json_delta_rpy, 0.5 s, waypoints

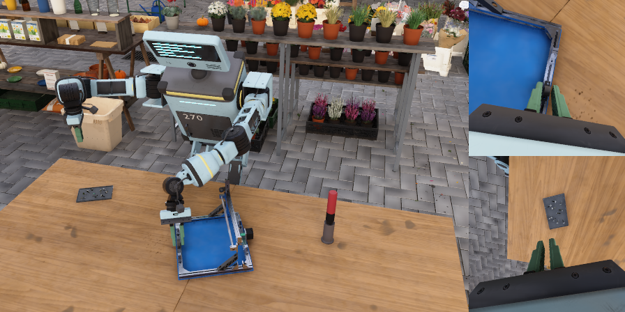R 494 -402 261, -2 0 -100, 90 43 -2, 11. L 742 118 31, 47 22 -86, 42 -91 0, 19. Base. Camera 1896 695 1190, -81 -25 -53, -28 96 -2

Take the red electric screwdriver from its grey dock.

{"right": {"position": {"x": 0.0, "y": 0.0, "z": -0.2}}, "left": {"position": {"x": 0.8, "y": -0.3, "z": 20.3}}, "base": {"forward": 0.0, "left": 0.2, "turn_left": 0.0}}
